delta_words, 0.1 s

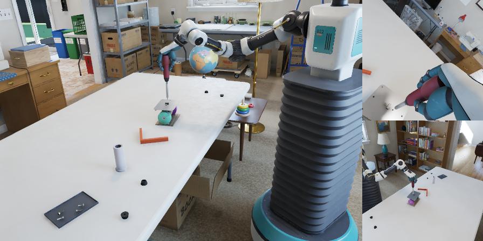R -89 396 1468, -9 100 -1, -98 -8 16, 23, tips 15 30 123, 23 68 126, 5 69 124, -10 43 56, -22 42 51. Base. Camera 682, -2 43 90, 100 4 0

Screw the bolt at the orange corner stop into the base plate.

R left 1 down 8 tipaway 0 close 15t500517494i499493498m500489496r500500500l501499500 B500500500
